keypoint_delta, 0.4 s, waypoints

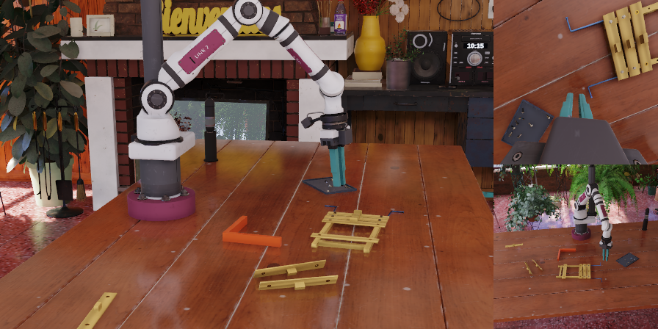R 231 451 1729, 9 100 -4, -67 3 -74, 11. Camera 514, 0 23 97, 100 1 0

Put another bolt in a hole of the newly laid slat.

R490511593490499518525498502
